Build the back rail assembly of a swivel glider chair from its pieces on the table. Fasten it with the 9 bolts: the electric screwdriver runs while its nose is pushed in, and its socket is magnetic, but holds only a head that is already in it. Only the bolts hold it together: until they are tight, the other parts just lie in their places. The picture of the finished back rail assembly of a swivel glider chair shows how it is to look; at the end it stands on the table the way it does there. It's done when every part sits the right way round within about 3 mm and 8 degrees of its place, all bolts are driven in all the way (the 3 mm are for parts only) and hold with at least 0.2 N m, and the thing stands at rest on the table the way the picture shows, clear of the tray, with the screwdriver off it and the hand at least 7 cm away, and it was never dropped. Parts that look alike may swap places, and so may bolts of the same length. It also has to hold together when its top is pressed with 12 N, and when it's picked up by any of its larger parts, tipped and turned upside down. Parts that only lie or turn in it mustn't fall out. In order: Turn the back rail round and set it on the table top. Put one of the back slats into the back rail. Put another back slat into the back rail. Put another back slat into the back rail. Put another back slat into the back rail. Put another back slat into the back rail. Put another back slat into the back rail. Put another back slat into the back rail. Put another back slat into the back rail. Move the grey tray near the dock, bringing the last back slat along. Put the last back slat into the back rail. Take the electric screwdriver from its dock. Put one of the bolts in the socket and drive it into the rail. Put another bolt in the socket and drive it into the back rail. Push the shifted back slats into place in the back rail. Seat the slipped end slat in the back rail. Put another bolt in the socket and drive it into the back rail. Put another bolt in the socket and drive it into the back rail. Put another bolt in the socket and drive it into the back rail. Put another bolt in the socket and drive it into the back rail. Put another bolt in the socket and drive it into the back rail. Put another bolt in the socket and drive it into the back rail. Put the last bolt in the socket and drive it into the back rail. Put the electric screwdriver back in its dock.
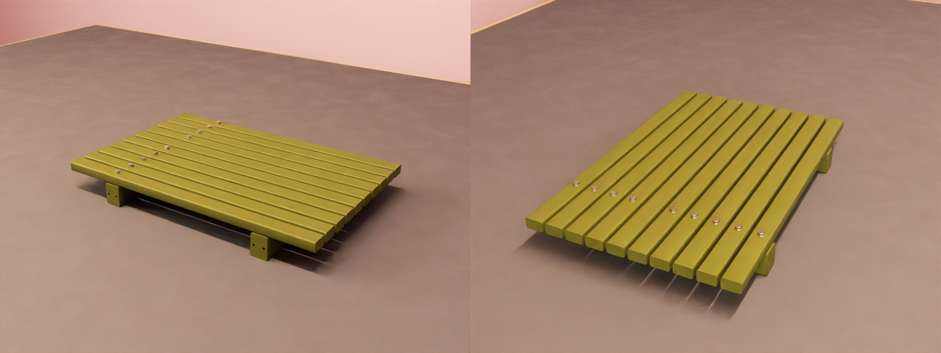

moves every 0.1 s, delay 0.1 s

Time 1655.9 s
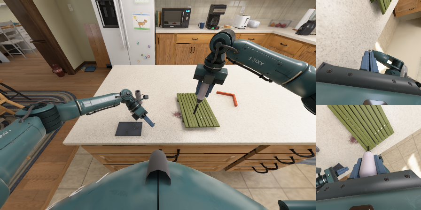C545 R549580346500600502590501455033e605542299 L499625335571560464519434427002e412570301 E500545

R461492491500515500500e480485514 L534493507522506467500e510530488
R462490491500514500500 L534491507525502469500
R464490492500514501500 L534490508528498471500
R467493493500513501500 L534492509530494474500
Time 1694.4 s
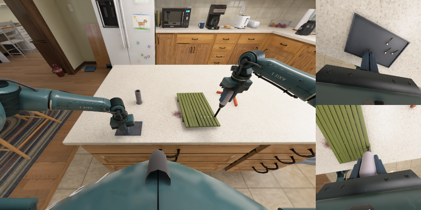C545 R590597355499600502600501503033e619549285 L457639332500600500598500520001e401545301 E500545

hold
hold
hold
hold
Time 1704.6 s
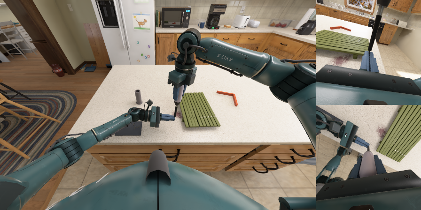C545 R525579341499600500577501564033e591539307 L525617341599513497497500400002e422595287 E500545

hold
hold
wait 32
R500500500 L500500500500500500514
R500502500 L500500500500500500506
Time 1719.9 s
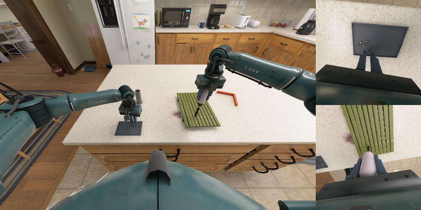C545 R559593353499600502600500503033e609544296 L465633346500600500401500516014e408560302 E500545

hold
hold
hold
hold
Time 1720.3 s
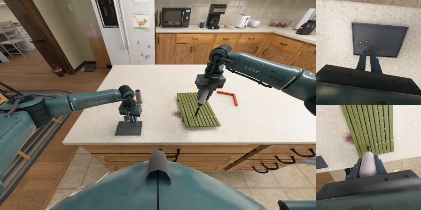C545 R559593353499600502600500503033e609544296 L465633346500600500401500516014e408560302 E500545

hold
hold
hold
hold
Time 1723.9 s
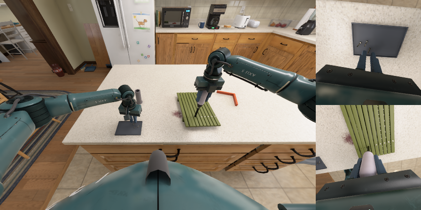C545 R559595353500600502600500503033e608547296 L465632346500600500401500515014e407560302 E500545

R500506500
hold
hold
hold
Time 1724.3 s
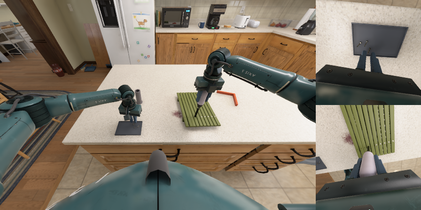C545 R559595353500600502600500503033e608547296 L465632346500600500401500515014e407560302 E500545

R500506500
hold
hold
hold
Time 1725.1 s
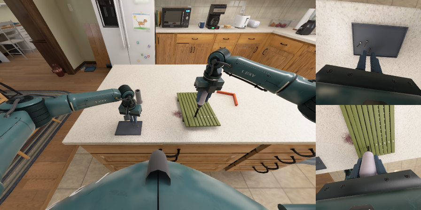C545 R559596353500600502600500503033e608547296 L465632346500600500401500516014e407560302 E500545

hold
R500506500
hold
hold
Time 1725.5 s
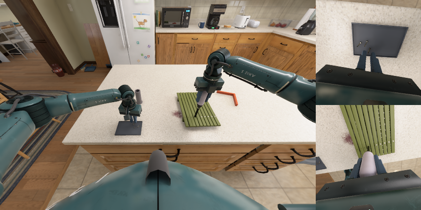C545 R559596353500600502600500503033e608547296 L465632346500600500401500516014e407560302 E500545

hold
L500501499500500500487
L499503497
R500506500 L498505496
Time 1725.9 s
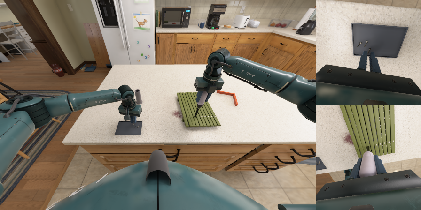C545 R559596353500600502600500503033e608548296 L465633346500600500401500516000e407560302 E500545

L498506495
L498507495
L499507498
L499506500
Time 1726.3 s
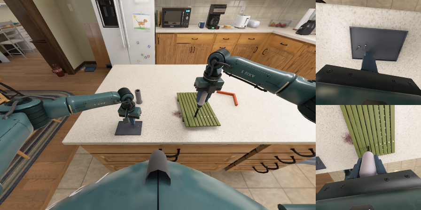C545 R559596353500600502600500503033e608548296 L465635344500600500401500515000e406561301 E500545

L500504501
L500502500
L499501499
L499502497
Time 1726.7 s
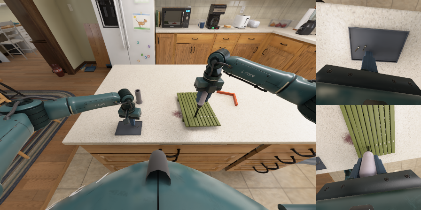C545 R559596353500600502600500503033e608548296 L464636344500600500401500516000e406562301 E500545

L499502496
L499501496
L499500498
L500498500
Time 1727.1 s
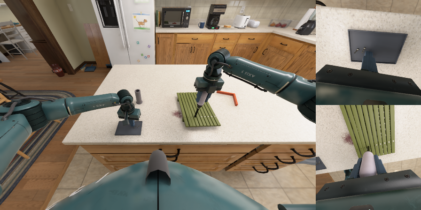C545 R559596353500600502600500503033e608548296 L464636342500600500401500515000e405562300 E500545

L501494501
L501492502500501500514
L501493506500504500500
L501493509500507500500
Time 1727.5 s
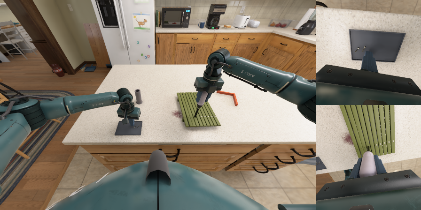C545 R559596353500600502600500503033e608548296 L464633343500600500402500518008e405560301 E500545

L502494510500507500500
L501495509500506500500
hold
hold
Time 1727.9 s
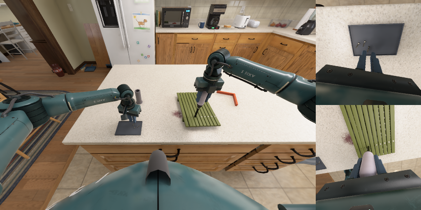C545 R559596353500600502600500503033e608548296 L464631347500600500403500526014e406559302 E500545

hold
hold
hold
hold
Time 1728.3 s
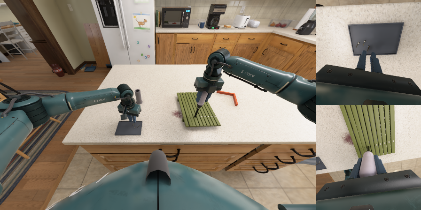C545 R559596353500600502600500503033e608548296 L464631347500600500403500526014e407559302 E500545

hold
hold
hold
hold
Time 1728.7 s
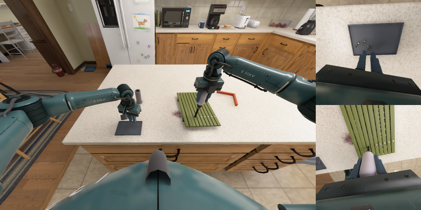C545 R559596353500600502600500503033e608548296 L464631347500600500403500526014e407559302 E500545

hold
hold
hold
hold
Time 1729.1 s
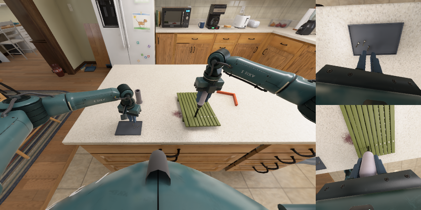C545 R559596353500600502600500503033e608548296 L464631347500600500403500526014e406559302 E500545

hold
hold
hold
hold
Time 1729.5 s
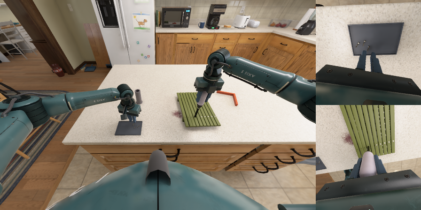C545 R559596353500600502600500503033e608548296 L464631347500600500403500526014e406559302 E500545

hold
hold
hold
hold
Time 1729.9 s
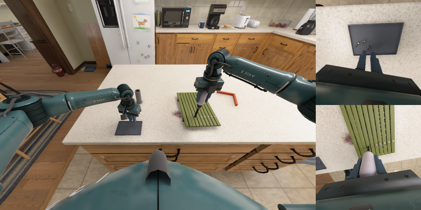C545 R559596353500600502600500503033e608548296 L464631347500600500403500526014e407559302 E500545

hold
hold
hold
hold
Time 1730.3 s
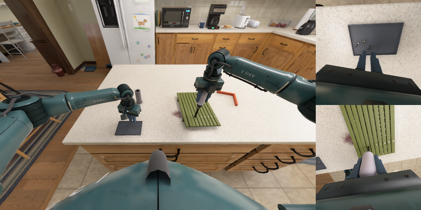C545 R559596353500600502600500503033e608548296 L464631347500600500403500526014e406559302 E500545

hold
hold
R500506500
hold
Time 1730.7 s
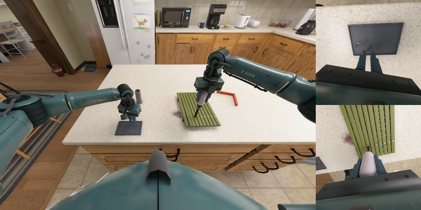C545 R559596353500600502600500503033e608548296 L464631347500600500403500526014e407559302 E500545

hold
hold
hold
hold
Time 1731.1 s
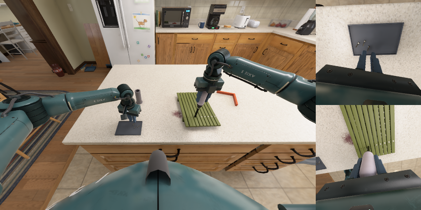C545 R559596353500600502600500503033e608548296 L464631347500600500403500526014e407559302 E500545

hold
hold
hold
hold
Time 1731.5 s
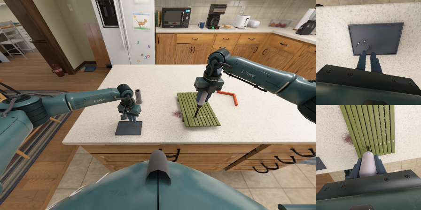C545 R559596353500600502600500503033e608548296 L464631347500600500403500526014e407559302 E500545

hold
hold
hold
hold
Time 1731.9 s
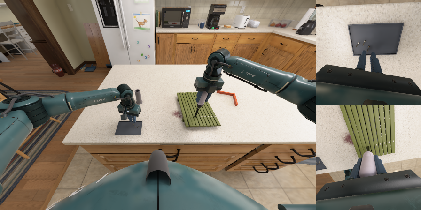C545 R559596353500600502600500503033e608548296 L464631347500600500403500526014e407559302 E500545

hold
hold
hold
hold
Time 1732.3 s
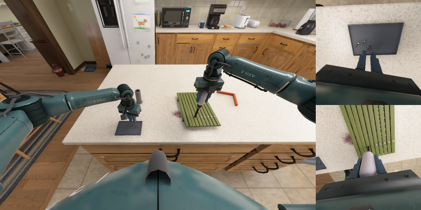C545 R559596353500600502600500503033e608548296 L464631347500600500403500526014e407559302 E500545

hold
hold
hold
hold
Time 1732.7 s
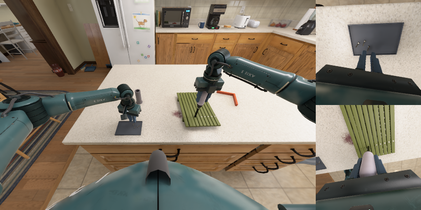C545 R559596353500600502600500503033e608548296 L464631347500600500403500526014e407559302 E500545

hold
hold
hold
hold
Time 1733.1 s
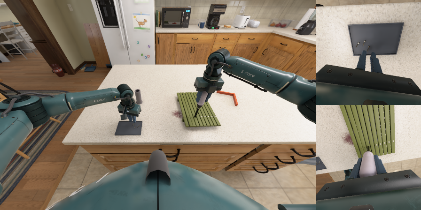C545 R559596353500600502600500503033e608548296 L464631347500600500403500526014e406559302 E500545

hold
hold
hold
hold
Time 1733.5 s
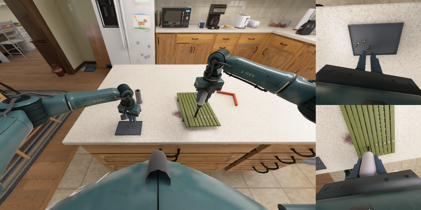C545 R559596353500600502600500503033e608548296 L464631347500600500403500526014e407559302 E500545

hold
hold
hold
hold
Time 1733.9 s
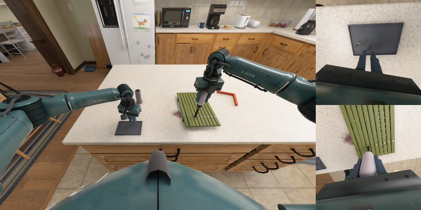C545 R559596353500600502600500503033e608548296 L464631347500600500403500526014e407559302 E500545

hold
hold
hold
hold
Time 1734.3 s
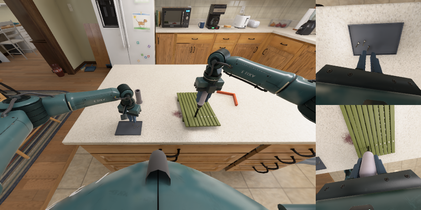C545 R559596353500600502600500503033e608548296 L464631347500600500403500526014e407559302 E500545

hold
L501503501500498500496
L501506501500494500500
L501509500500491500500e502501500
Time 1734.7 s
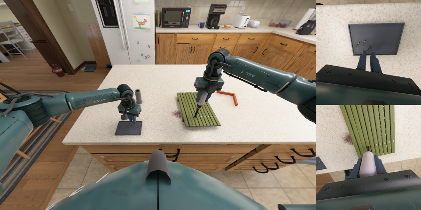C545 R559596353500600502600500503033e608548296 L465632347500600501403500524010e407559302 E500545

L501509500500491500500
L500509500500493500500
L500510500
L500509500
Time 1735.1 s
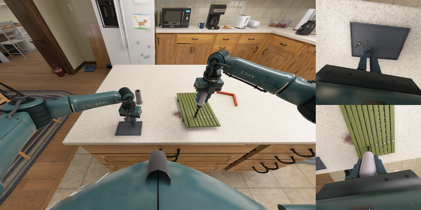C545 R559597353500600502600500503033e608548296 L465636347500600501401500512010e408561302 E500545

L501508499
L500505500
L500503501
L500503501500500500490
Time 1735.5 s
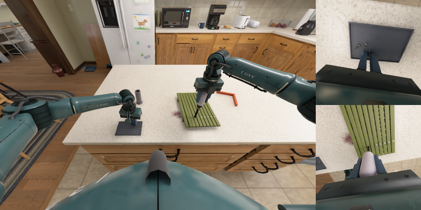C545 R559597354500600502600500503033e608548296 L465638346500600500401500512010e408563302 E500545

hold
hold
hold
hold
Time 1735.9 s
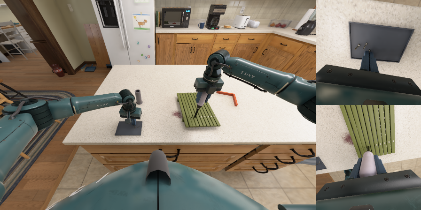C545 R559597354500600502600500503033e608548296 L465638346500600501401500512001e408563302 E500545

hold
hold
hold
hold
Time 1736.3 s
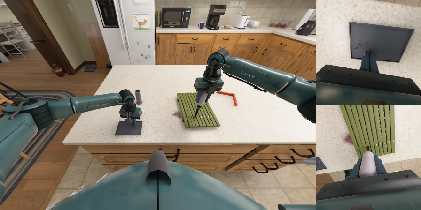C545 R559597354500600502600500503033e608548296 L465638346500600501401500512002e408563302 E500545

hold
hold
hold
R500504500 L500501500
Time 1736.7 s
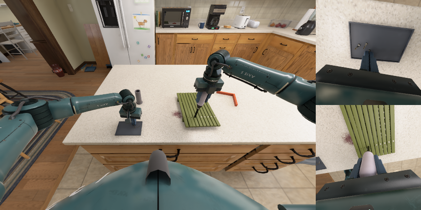C545 R559597354500600502600500503033e608548296 L465638346500600501401500512002e408563302 E500545

R500494500 L501492500499499499500
R499483500 L504483500498497498500
R497475499500502500500 L515480498492491493500
R493471497500505500500 L526484494485484487500
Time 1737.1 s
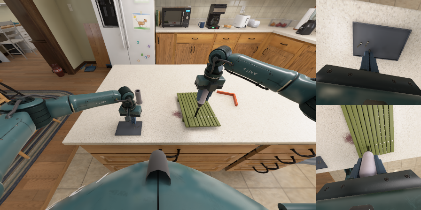C545 R558592353500600502600500503033e608547296 L466634346503600498400503509002e407561301 E500545

R484476494500511500500 L534489493480479483500
R475483491500517500500 L538493493478477482500
R470486490500520500500 L539493493479477482500
R468487490500521500500 L539492493479476481500
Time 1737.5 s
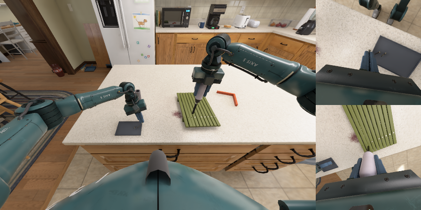C545 R551583350500600502599500484033e606543298 L481629343531592474407524474002e413565303 E500545

R468487489500521500500 L538491495479476481500
R468488488500521500500e484489510 L537491496479476481500
R469488488500521501500e485484509 L537490497479476481500e506522492
R470488489500521501500 L537490498479476481500
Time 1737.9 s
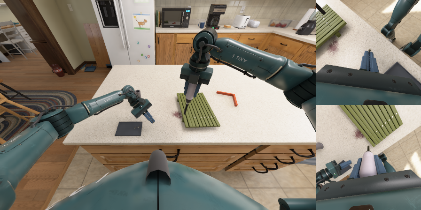C545 R537579346500600502589501454033e599541303 L498626341565568466431532435002e417574301 E500545

R474489491499519500500 L537490498479477482500
R477489493499517500500 L537488499479477482500
R482493494500513500500e489491505 L535490500479476481500
R487495495500509500500 L533491501479476482500e505529479
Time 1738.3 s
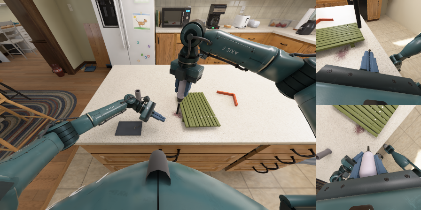C545 R525575342500600501572501431033e591535307 L515621341592533479472518406002e420587294 E500545

R493497497e496493501 L529493501482480484500
R498499499500501500500 L523495501486484487500
R500498501 L512495501492490492500
hold
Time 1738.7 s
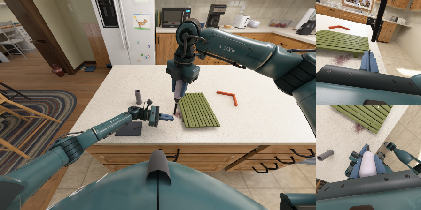C545 R524574341500600501569501428033e589533307 L525618341599513497497500400002e422596287 E500545

hold
hold
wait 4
L501500500
hold
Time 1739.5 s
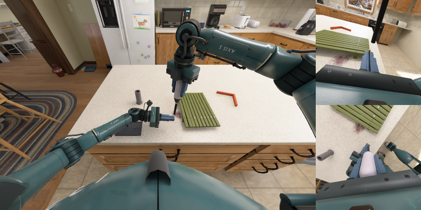C545 R524574341500600501569501428033e589534307 L525618341599512497497500400002e423596287 E500545

hold
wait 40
R501501500
R502505502
R503509502
